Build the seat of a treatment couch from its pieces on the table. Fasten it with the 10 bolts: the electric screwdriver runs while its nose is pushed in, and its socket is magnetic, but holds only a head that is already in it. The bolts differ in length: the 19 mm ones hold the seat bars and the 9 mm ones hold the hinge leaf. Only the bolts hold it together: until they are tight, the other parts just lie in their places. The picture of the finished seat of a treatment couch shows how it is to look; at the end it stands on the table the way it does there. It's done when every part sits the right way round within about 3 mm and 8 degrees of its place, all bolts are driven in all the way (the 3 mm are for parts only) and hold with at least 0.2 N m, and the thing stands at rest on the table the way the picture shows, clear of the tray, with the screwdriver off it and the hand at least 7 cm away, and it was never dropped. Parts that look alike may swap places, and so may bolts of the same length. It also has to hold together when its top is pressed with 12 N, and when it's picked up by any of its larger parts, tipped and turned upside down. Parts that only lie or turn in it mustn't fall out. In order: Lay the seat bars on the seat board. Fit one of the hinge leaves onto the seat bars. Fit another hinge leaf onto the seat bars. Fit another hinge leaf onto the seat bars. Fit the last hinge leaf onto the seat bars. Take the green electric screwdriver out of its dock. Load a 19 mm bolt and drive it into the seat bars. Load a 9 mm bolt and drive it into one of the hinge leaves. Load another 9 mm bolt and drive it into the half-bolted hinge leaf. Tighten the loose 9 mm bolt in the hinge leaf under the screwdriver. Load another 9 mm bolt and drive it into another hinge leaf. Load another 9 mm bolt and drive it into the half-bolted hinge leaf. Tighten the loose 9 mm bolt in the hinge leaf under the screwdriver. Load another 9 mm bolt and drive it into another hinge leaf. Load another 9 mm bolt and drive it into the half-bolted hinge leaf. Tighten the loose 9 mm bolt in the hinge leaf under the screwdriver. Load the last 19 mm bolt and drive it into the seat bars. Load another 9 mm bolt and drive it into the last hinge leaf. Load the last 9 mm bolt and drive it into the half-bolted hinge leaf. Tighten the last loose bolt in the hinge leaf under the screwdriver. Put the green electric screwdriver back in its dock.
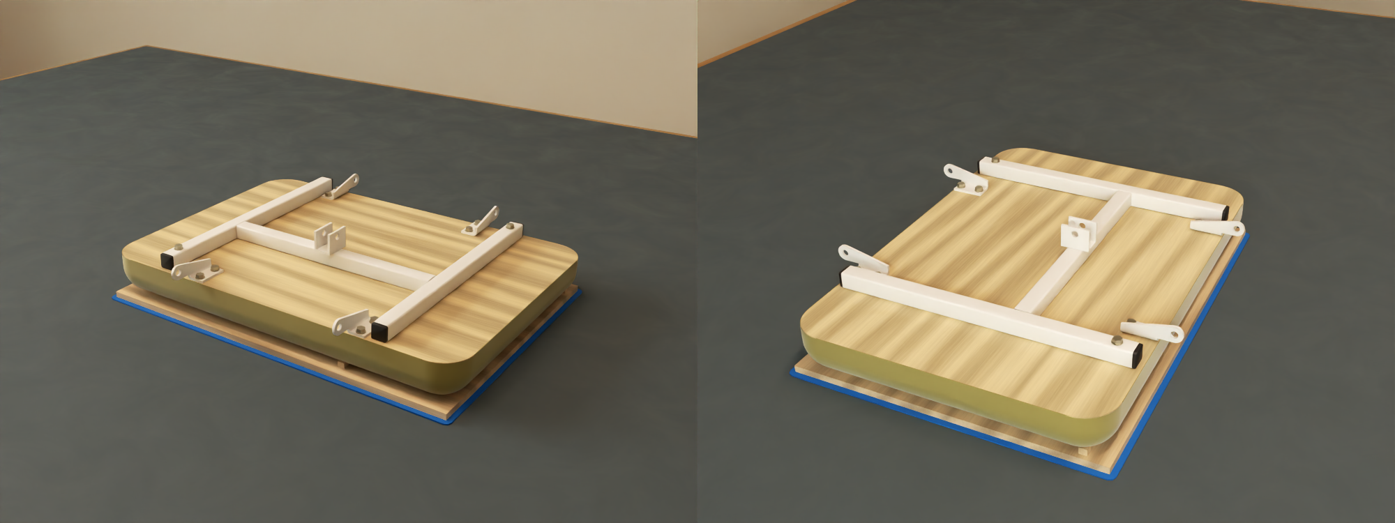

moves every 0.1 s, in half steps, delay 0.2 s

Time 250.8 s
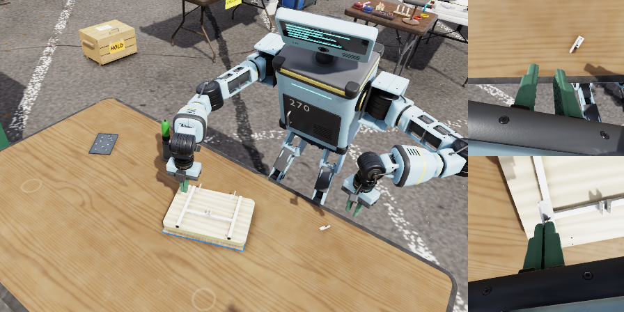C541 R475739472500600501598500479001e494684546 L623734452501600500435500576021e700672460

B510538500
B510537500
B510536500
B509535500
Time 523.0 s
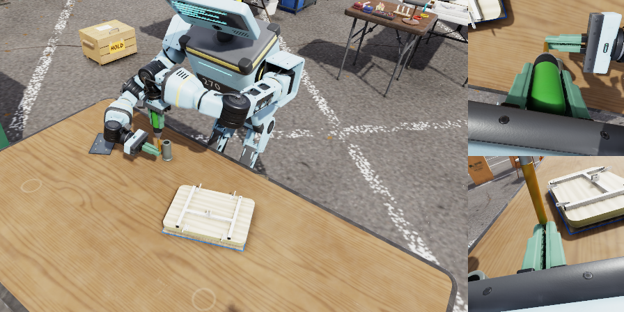C541 R442740526593516466466500406003e397728621 L442705526501600500417501556033e512664499

R502496501495500482500 L498504499
R502496501496500489500 L498508499e503498499
R502496501496500494500 L498508499
L498508499
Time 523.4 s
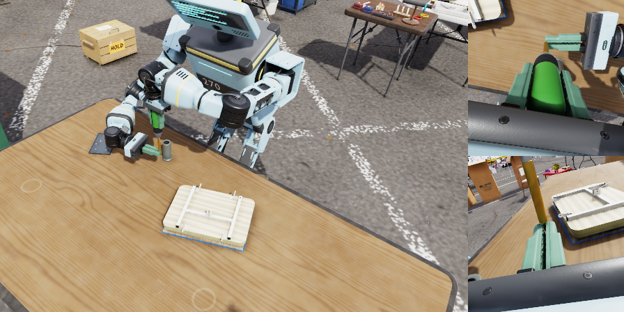C541 R442740526594504466466500406003e401731621 L442705526502600501417501556033e512664499

R502500501 L500512500
L500508500
hold
hold
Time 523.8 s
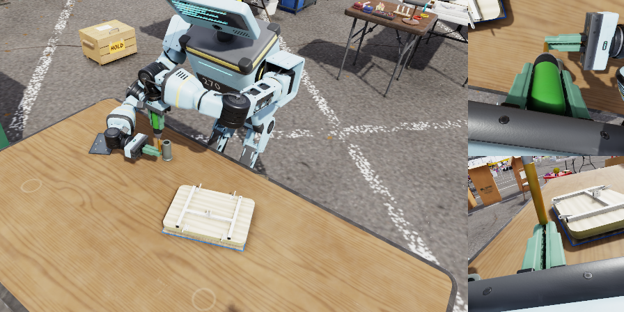C541 R442740526594502466466500406003e402732621 L442706526501600501417501556033e512664499

L503502499
L503498499
L501496498
R500496500
